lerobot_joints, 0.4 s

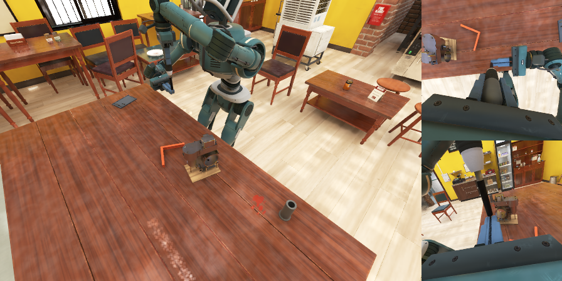R joints 28 39 -36 119 -72 50 -51, 372 -4 269, 0 99 -16, 100 0 0, 2. L joints 115 15 -78 93 -65 105 64, 374 5 430, 2 0 -100, -34 -94 0, 30. Torso joints 399. Base. Camera 802 780 766, -48 -53 -70, -75 66 1
{"right_j1.pos": 27.5, "right_j2.pos": 39.4, "right_j3.pos": -36.5, "right_j4.pos": 119.5, "right_j5.pos": -72.5, "right_j6.pos": 50.1, "right_j7.pos": -51.2, "right_grip.pos": 2, "left_j1.pos": 115.3, "left_j2.pos": 14.9, "left_j3.pos": -78.2, "left_j4.pos": 93.0, "left_j5.pos": -64.7, "left_j6.pos": 105.3, "left_j7.pos": 64.3, "left_grip.pos": 28, "t1.pos": 399.4, "forward.pos": 0.0, "left.pos": 0.0, "turn_left.pos": 0.0}

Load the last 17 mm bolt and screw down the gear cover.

{"right_j1.pos": 27.5, "right_j2.pos": 39.4, "right_j3.pos": -36.5, "right_j4.pos": 119.5, "right_j5.pos": -72.5, "right_j6.pos": 50.1, "right_j7.pos": -51.2, "right_grip.pos": 16, "left_j1.pos": 115.4, "left_j2.pos": 14.9, "left_j3.pos": -78.2, "left_j4.pos": 93.0, "left_j5.pos": -64.7, "left_j6.pos": 105.4, "left_j7.pos": 64.3, "left_grip.pos": 0, "t1.pos": 399.5, "forward.pos": 0.0, "left.pos": -0.2, "turn_left.pos": 0.0}
